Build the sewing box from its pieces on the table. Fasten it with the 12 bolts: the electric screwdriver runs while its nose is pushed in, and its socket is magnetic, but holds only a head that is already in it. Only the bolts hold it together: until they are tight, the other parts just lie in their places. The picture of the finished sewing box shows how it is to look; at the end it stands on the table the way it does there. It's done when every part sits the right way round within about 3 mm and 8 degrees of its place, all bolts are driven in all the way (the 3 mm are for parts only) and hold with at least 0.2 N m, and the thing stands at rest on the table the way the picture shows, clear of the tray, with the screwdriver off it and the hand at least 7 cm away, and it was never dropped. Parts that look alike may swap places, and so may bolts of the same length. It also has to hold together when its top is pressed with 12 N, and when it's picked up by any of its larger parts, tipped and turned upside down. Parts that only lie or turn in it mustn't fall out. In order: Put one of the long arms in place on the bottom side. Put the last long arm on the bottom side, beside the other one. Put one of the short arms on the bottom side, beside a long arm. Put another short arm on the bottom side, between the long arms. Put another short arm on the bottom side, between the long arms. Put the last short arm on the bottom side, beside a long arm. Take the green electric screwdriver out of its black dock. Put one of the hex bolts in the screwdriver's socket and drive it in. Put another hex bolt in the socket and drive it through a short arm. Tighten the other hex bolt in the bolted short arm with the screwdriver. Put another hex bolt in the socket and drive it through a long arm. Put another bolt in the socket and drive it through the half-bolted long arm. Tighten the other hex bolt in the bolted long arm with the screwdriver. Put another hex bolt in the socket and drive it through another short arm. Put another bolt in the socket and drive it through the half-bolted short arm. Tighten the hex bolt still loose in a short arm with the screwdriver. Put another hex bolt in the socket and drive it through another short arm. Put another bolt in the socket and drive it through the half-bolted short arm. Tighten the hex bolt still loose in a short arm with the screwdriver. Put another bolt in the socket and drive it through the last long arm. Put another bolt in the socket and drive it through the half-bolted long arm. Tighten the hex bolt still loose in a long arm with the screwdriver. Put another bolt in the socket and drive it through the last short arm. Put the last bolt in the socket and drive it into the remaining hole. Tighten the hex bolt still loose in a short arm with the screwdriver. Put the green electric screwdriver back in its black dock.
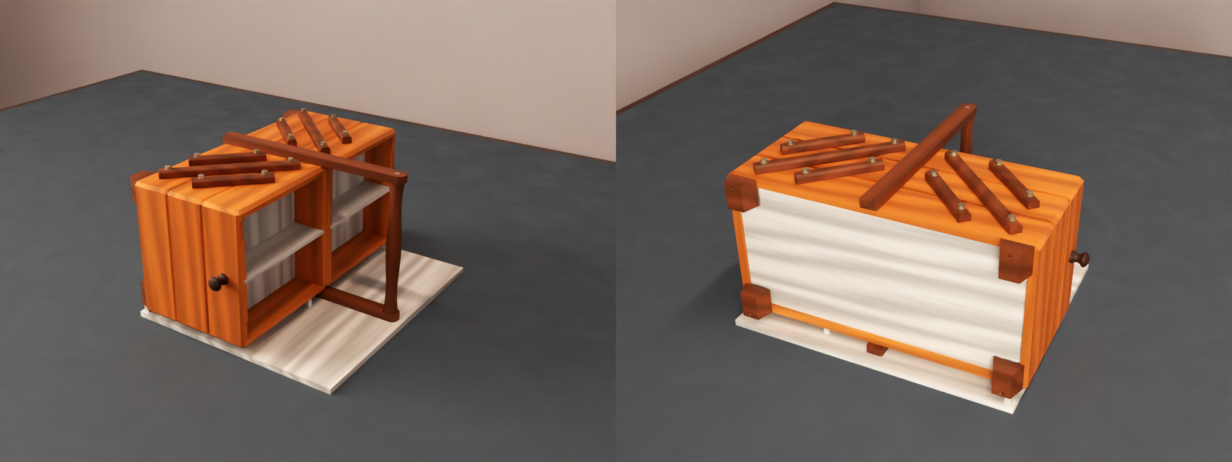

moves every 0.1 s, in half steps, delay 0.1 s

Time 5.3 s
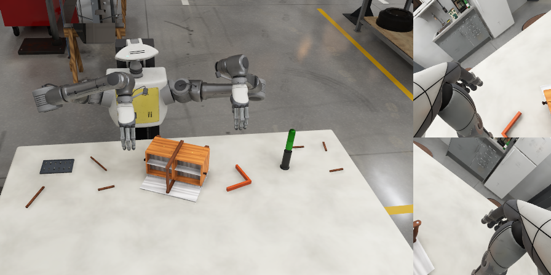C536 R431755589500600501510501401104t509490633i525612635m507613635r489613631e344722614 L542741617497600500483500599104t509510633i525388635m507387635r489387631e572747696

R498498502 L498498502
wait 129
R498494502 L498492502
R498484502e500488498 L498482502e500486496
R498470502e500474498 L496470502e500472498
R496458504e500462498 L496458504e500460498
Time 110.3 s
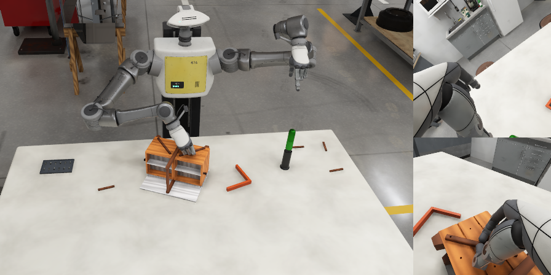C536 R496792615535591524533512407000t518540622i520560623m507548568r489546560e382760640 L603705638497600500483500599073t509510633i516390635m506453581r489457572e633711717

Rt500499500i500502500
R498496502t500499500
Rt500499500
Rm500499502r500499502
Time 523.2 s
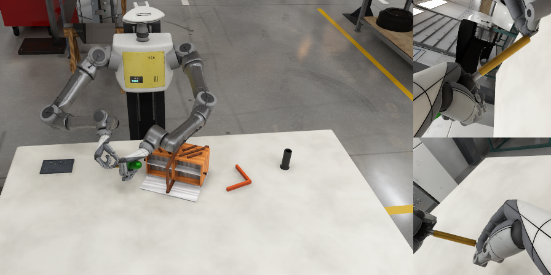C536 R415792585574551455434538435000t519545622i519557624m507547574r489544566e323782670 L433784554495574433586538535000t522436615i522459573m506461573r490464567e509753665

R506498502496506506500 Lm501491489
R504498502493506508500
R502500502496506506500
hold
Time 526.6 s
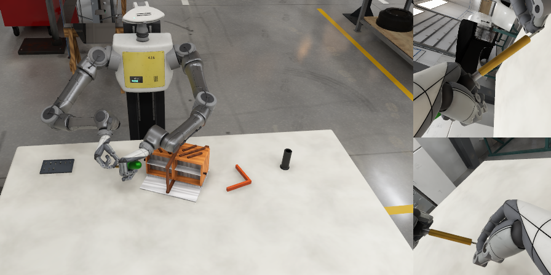C536 R414793586569552450430533437000t519545622i520556624m507547575r489544566e324785670 L433784554495574433586538535000t522436615i522459573m506461573r489464567e509753665

hold
Lr499490492
hold
hold
hold
Lr500490492
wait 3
Lr499490491
hold
Lm501491489
hold
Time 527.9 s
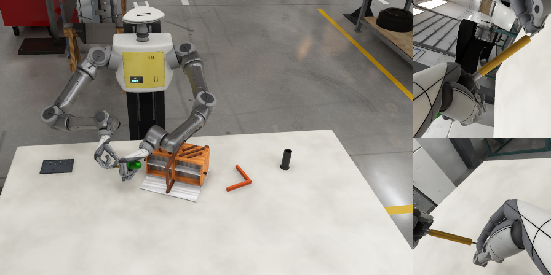C536 R414793586569552450430533437000t519545622i520556624m507547575r489544566e324785670 L433784554495574433586538535000t522436615i522459573m506461573r490464567e509753665

hold
Lm500491489
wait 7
Lm499491489
R502498502i500498499
Rt500501500i500499500
R500498504t500499500i500501500 L504494504
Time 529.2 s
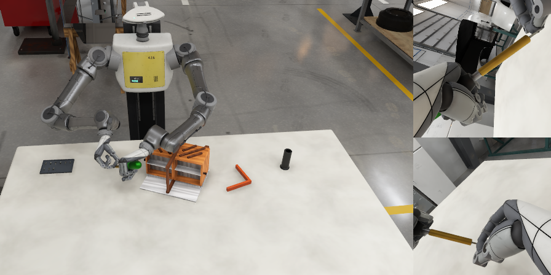C536 R414794586569552450430533437000t519545622i520556624m507547575r489544566e324785670 L433784554495574433586538535000t522436615i522459573m506461573r490464567e509753665

R498500506 L508490501
R495504508m500500502r500500502 L512486495
R489508511t499496500i499504500r500499503e488498507 L514480497498500498500m500491489
R481510515t499494500i499506500m500500502r500499504 L516474503496502498500
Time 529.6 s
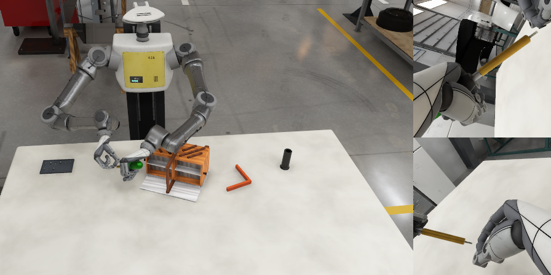C536 R413795587569552450430533437000t518543622i520558624m507547577r489544568e322785672 L436782552495573432586537535000t522436615i522459573m506461573r490464567e509753665

R460516525502502502500m500500502 L518464529490508493500
R440522536504504504500m499500502r500500502 L518458563485512487500
R423524543504504506500m499500502e439494548 L521452584479516483500
R417528547505506508500m500500502 L522448592477518480500
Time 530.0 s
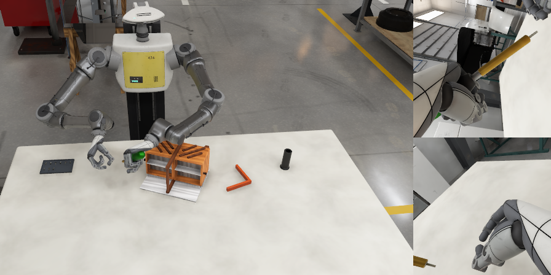C536 R400800594566555450427532439001t518538622i519563624m507547579r489543571e311785680 L439774562495565424591533523000t522436615i522459573m506461573r490464567e523747669

R415530545509510511500 L522450594477520480500
R415528543511512513500e447478545 L522450594477520482500e572474537
R415528543513512515500 L522452594475518484500
R413528542515514517500 L522452594475520484500e565474542
